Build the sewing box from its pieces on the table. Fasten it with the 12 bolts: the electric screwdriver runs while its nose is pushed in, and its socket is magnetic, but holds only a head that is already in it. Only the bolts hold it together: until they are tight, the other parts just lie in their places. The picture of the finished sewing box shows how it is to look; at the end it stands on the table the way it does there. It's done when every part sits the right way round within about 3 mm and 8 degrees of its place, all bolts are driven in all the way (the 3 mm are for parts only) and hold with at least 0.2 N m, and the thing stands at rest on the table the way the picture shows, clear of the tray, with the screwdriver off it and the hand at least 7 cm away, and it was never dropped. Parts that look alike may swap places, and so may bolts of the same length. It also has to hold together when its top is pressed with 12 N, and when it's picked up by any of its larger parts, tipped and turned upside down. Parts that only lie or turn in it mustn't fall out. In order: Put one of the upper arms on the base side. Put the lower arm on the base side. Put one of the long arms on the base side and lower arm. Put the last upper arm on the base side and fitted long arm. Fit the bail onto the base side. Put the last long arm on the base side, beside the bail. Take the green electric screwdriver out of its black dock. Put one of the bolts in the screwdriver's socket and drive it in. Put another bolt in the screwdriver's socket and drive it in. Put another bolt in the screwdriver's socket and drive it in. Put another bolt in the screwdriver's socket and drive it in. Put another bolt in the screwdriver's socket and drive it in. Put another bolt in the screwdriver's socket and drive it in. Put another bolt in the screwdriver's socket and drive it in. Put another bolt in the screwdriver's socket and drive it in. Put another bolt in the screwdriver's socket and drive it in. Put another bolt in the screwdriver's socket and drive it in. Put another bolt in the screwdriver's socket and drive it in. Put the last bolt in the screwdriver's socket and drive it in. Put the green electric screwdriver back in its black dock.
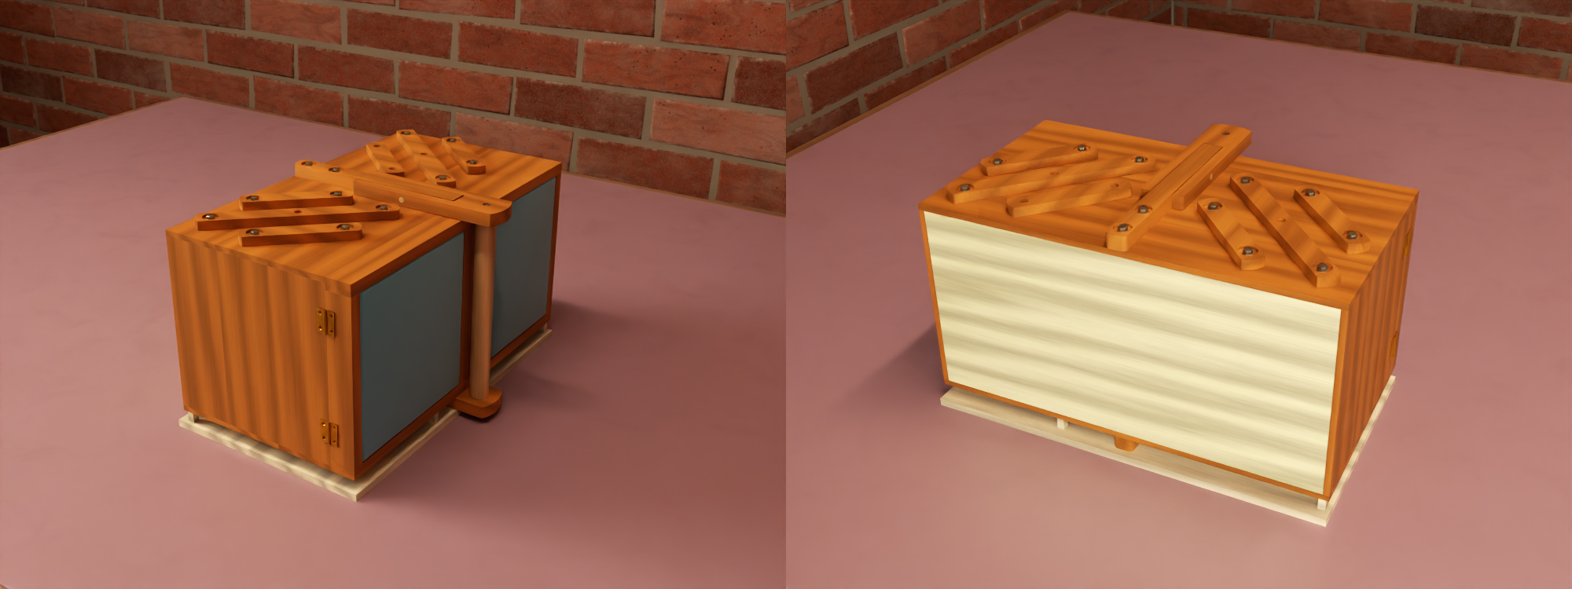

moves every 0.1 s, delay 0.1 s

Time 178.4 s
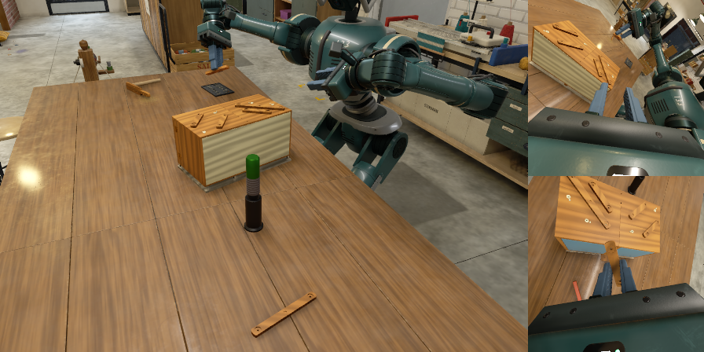C532 R465590544509582443440459431015e460568651 L530576481442533574559454567029e628580466

R514505493510530482500
R513506493510530483500
R513505494510530484500e502484483
R512504495510531485500
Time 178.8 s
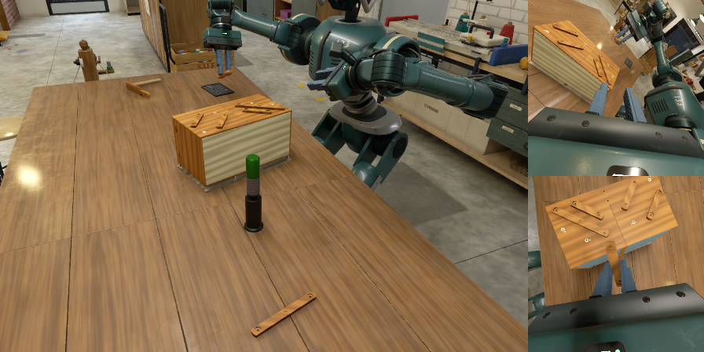C532 R470593541509588453408488462015e459563643 L530576481442533574559454567029e628580466

R512504495510532486500
R512505495510532486500
R512504495510533488500
R511503495510533489500e506483482
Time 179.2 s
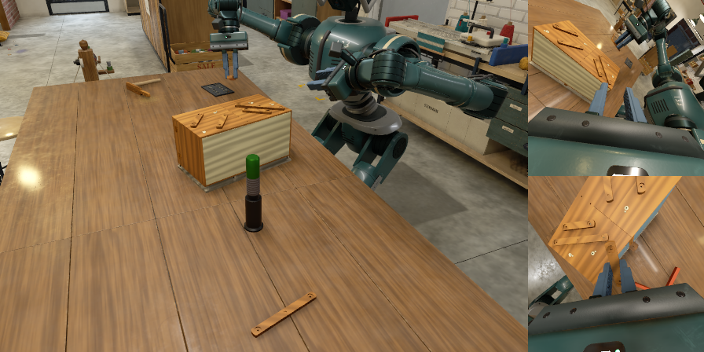C532 R475595540508593463401512509015e461557635 L530576481442533574559454567029e628580466

R511504496509533490500
R512505496509534491500
R513504495509534492500
R513504495509534493500
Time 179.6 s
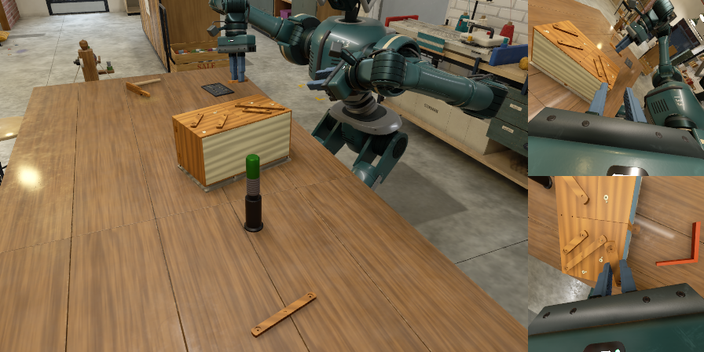C532 R480597539505596473421520558015e463550627 L530576481442533574559454567029e628580466

R513504494509535494500
R514504493509535495500e513484478
R515504493508535496500
R516504493508534497500
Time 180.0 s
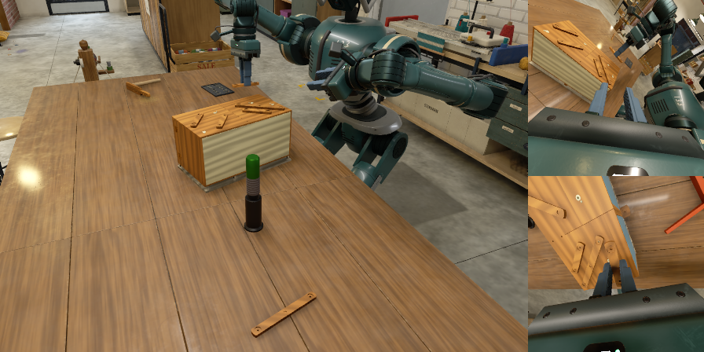C532 R486599537502599485463515592015e468544618 L530576481442533574559454567029e628580466

R516505492508533498500
R516505491507530499500
R513504493505523500500
R511506495503514500500
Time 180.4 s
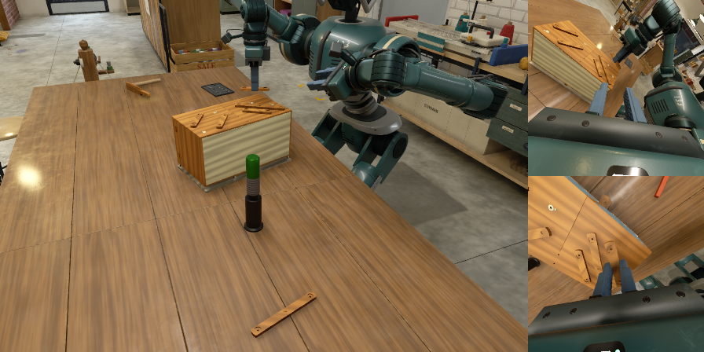C532 R494601534500600496512504599015e476538606 L530576481442533574559454567029e628580466

R512512494501506500500
R511515493500502500500
R507515496
R502511499
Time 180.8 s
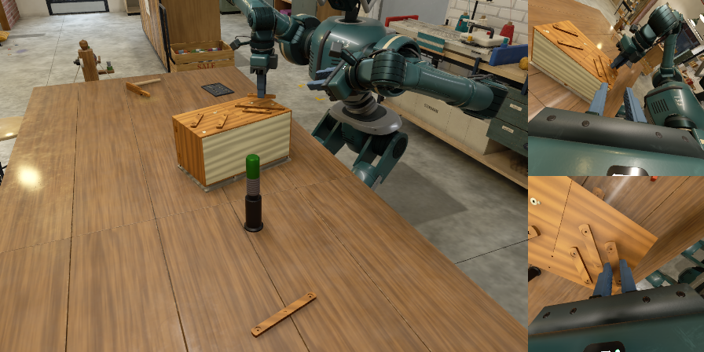C532 R498606531500600497518503598015e477538602 L530576481442533574559454567029e628580466

R500505500
hold
hold
R500500500
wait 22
R500501500
R499503500
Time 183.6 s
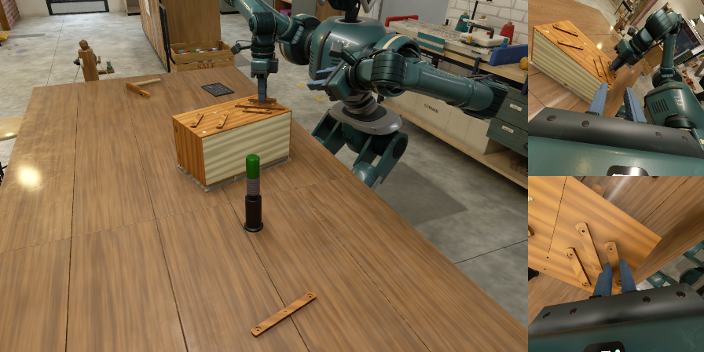C532 R499608531500600497518503598015e477539601 L530576481442533574559454567029e628580466

R499505501
R499505500
R500505500
R500505500
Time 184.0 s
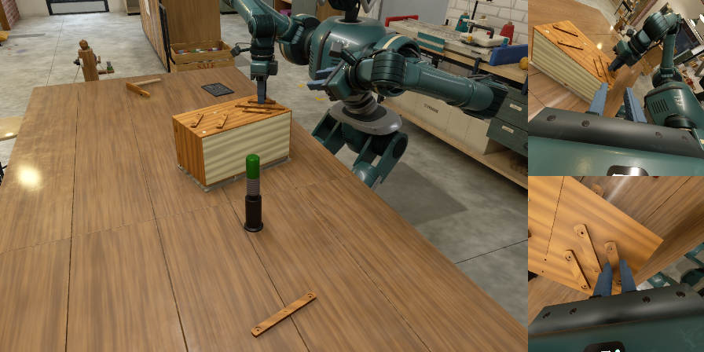C532 R498610531500600497518503598015e476540601 L530576481442533574559454567029e628580466

R500505501
R499499500
hold
hold
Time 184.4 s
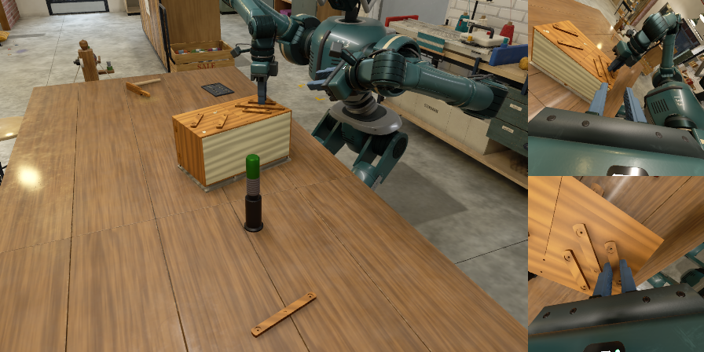C532 R499610532500600497518503598015e476540601 L530576481442533574559454567029e628580466

hold
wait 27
R499500500500500501515
R499500500500500501508
hold
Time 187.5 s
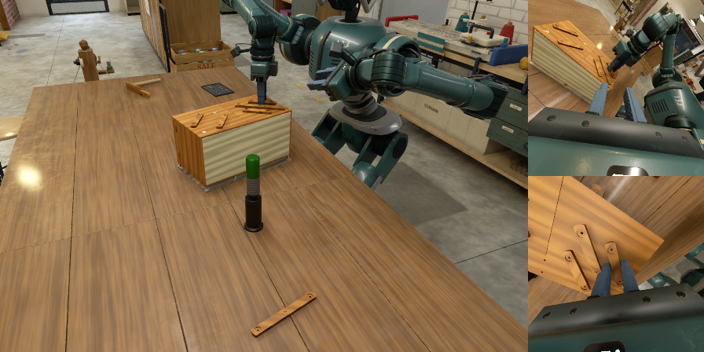C532 R498610531499600497518503598023e476540601 L530576481442533574559454567029e628580466

hold
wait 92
R500498500
R500494500
R500487500
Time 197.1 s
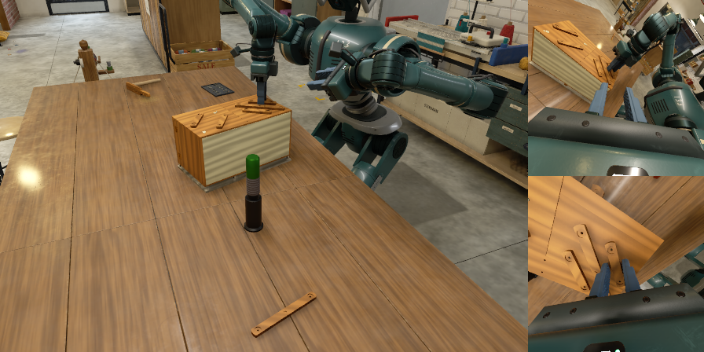C532 R498610532499600497518503598023e476540601 L530576481442533574559454567029e628580466

R499478500
R495473505
R488475517499500499500
R480480527498500498500
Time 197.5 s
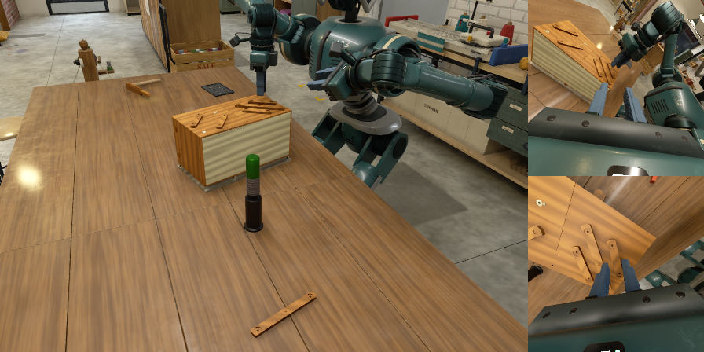C532 R497600533499600497518503598023e476537607 L531576481442533574559454567029e628580466

R474485533496500497500
R471487535495500495500
R471487536494500495500
R471488536493500495500
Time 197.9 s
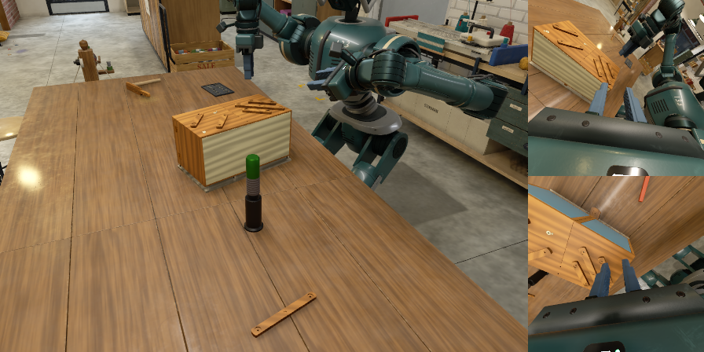C532 R485593548505599490518509598023e469540628 L530576481442533574559454567029e628580466

R472488535493500494500
R472488534492500494500
R472488534492500494500e499518544
R471489534493500494500
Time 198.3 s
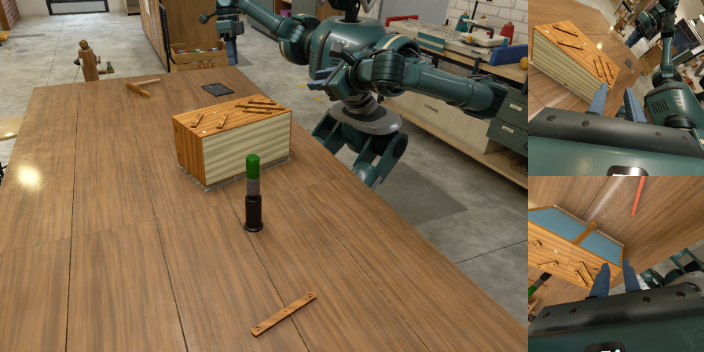C532 R475589561512597479519518596023e467546644 L530576481442533574559454567029e628580466

R471489534494500495500
R473489533494500495500
R477490530495500496500
R481492524497500498500
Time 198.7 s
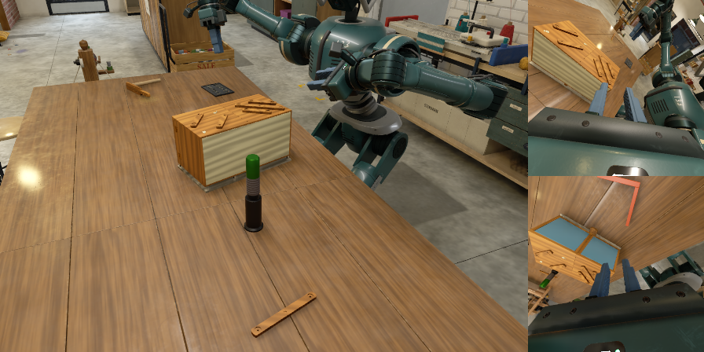C532 R462584576520593469521527594023e468554660 L530576481442533574559454567029e628580466

R487495516499500499500
R493497509
R497499503
R499500501500500500500
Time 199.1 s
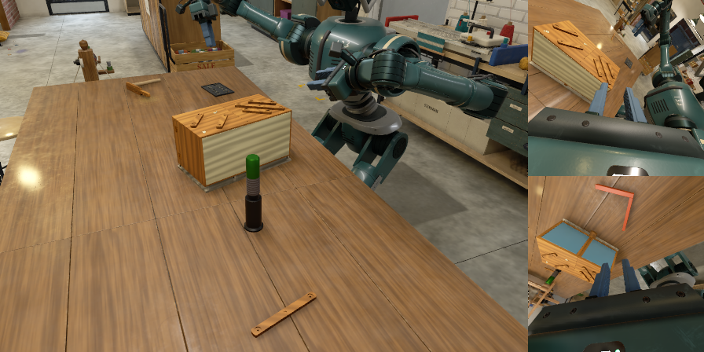C532 R456581584523591466522529593023e469558665 L530576481442533574559454567029e628580466

hold
hold
hold
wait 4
B499497500
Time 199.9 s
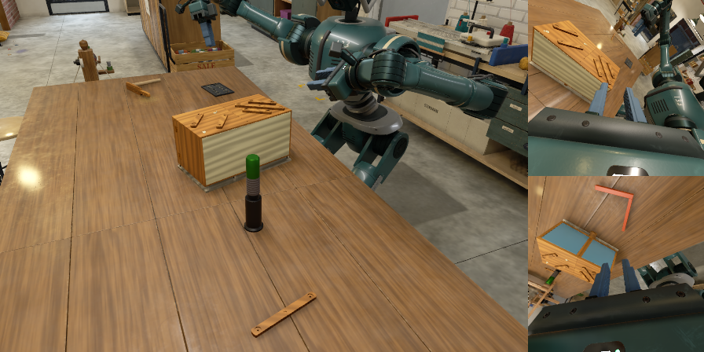C532 R456581584523591466522529593023e469558665 L530576481442533574559454567029e628580466

B498493500
B497489500
B496485500
B495482500
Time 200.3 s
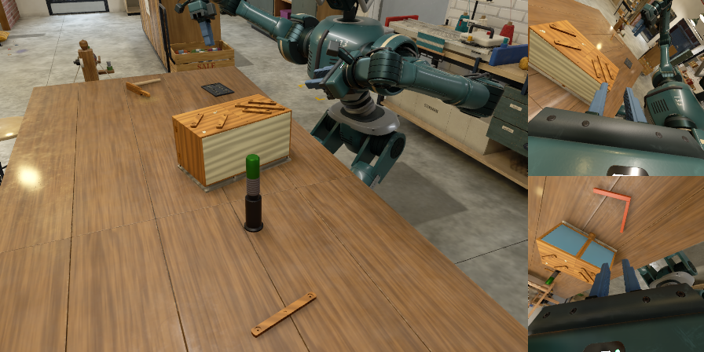C532 R455581587523591466522529593023e468558667 L529576484442533574559454567029e627580468

B494479500
R500500500 B494476500
B493473500
B492470500
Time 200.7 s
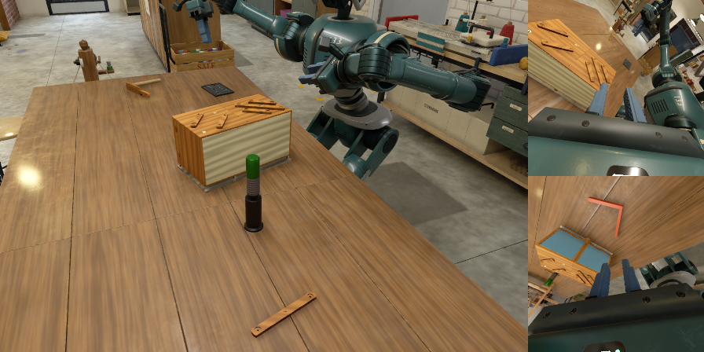C532 R451581596523591466522529593023e464558676 L526576494442533574559454567029e624580477

B491468500
B491466500
B491465500
B490464500
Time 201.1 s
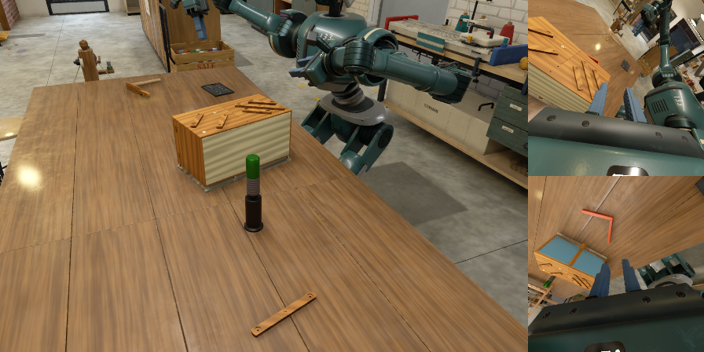C532 R445581612523591466522529593023e457558693 L519576509442533574559454567029e617580494

B490462500
B490462500
B489462500
B489462500
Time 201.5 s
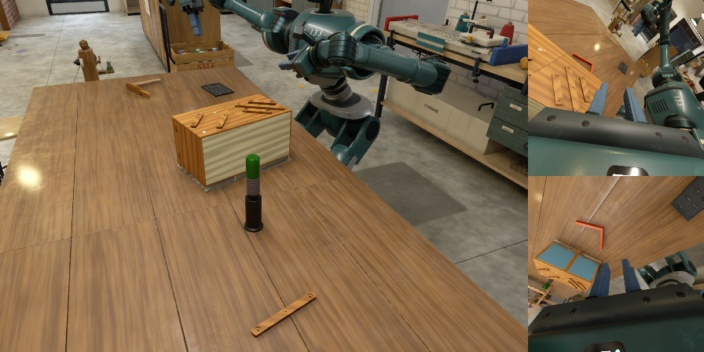C532 R439581626523591466522529593023e453558705 L514576524442533574559454567029e612580506

B490462500
B491464500
B491465500
B491467500
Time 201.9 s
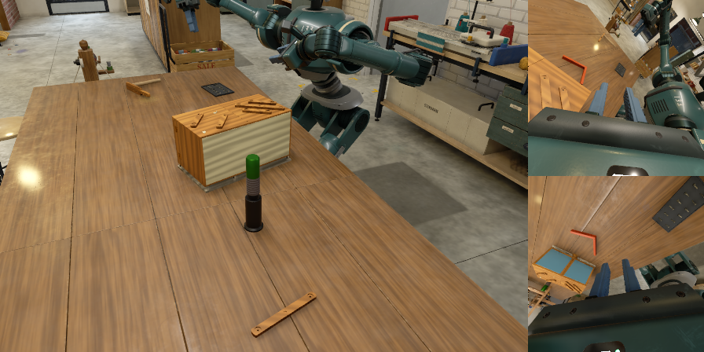C532 R433581642523591466522529593023e446558721 L507576539442533574559454567029e606580522

B491469500
B492471500
B493474500
B494477500
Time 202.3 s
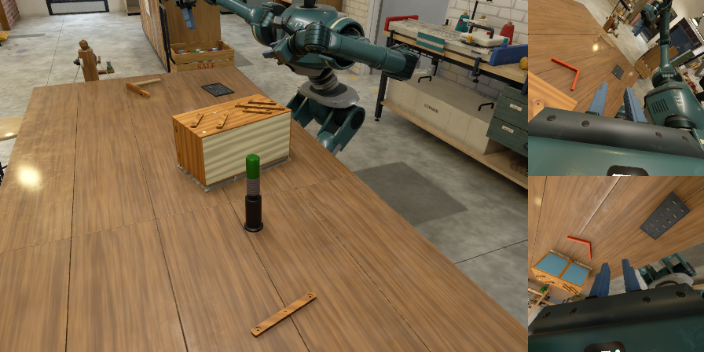C532 R428581656523591466522529593023e440558737 L502576554442533574559454567029e600580538

B495480500
B495483500
B496487500
B497491500
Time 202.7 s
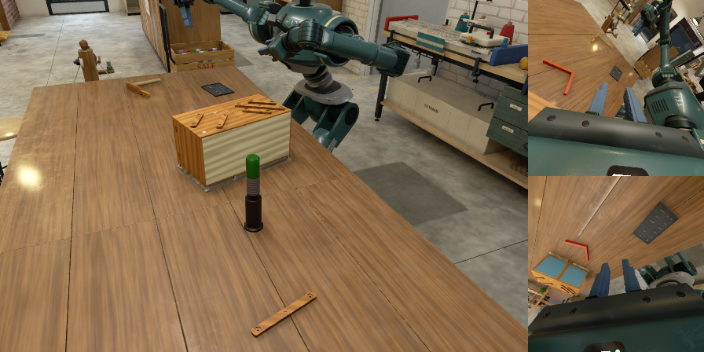C532 R425581663523591466522529593023e438558743 L499576560442533574559454567029e598580544

B499495500
hold
hold
hold
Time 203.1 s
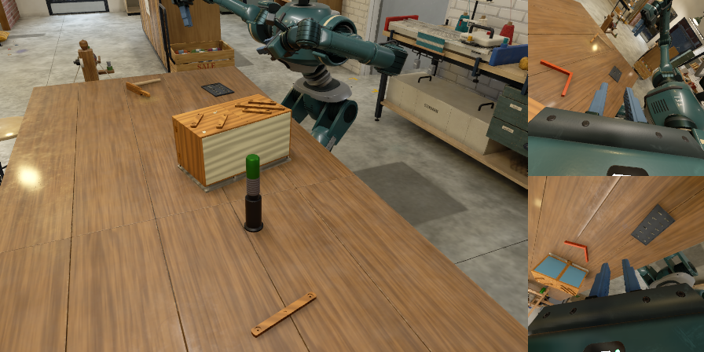C532 R424581665523591466522529593023e437558746 L499576562442533574559454567029e597580547

hold
hold
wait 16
R498502501500500500509
R495505503500499501500
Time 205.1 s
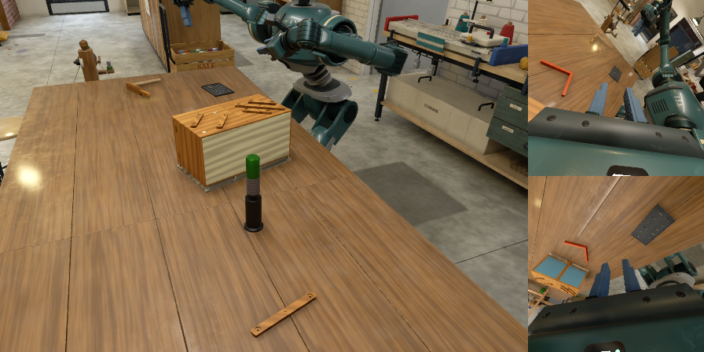C532 R424581665523591466522529593023e437558746 L499576562442533574559454567029e597580547

R488511506500497502500
R480518510501495503500
R472525514501492505500
R466530515501488507500
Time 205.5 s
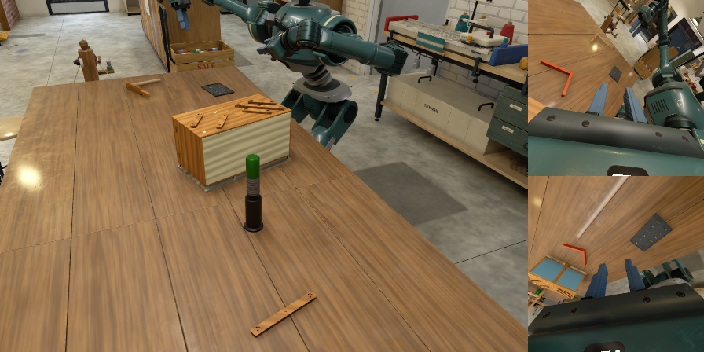C532 R419586667522592468517529594032e436560747 L499576562442533574559454567029e597580547

R464533516502486509500
R463533517502485510500
R463533518502483510500
R463534519503482509500
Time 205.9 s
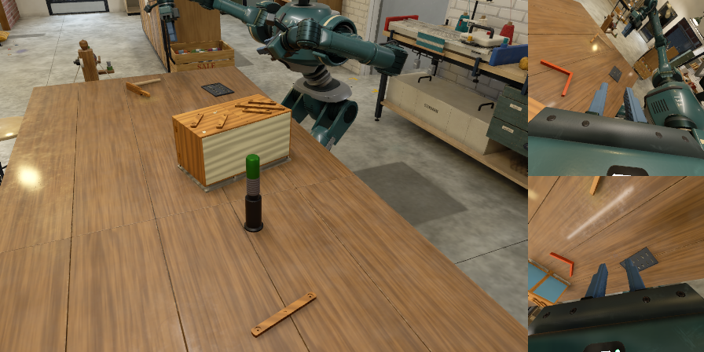C532 R403600674516595474494528596032e435565747 L499576562442533574559454567029e597580547

R462534519504481510500e496505495
R462534518504481510500
R462533518504482509500
R462534518505482508500
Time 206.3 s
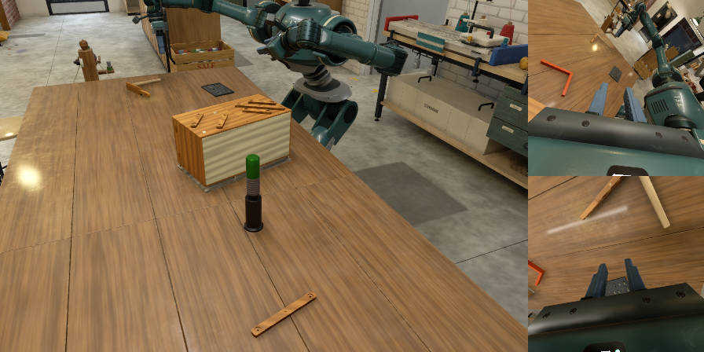C532 R384617683508598483461518590032e432570744 L499576562442533574559454567029e597581547

R463533518505483508500
R464533518504484507500
R466531518504487505500
R470526514503490504500
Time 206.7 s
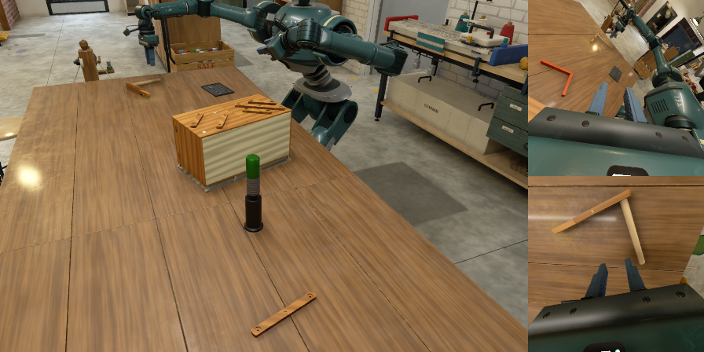C532 R368631692501600491438508578032e429574738 L499576562442533574559454567029e597581547

R477519509502493504500
R485512505501496503500
R492506502501498501500
hold
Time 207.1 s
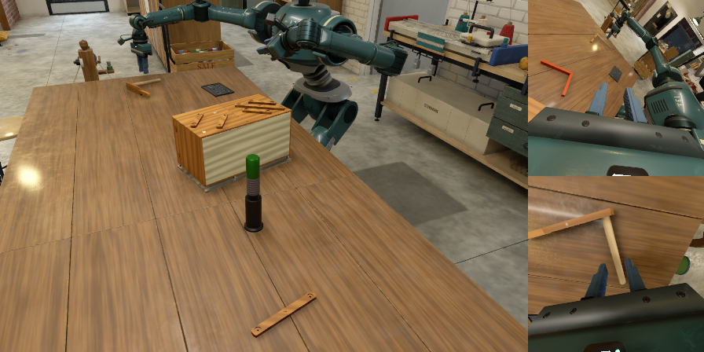C532 R359638695498600495431503573032e428576735 L499576562442533574559454567029e597581547

R500500500
hold
hold
hold
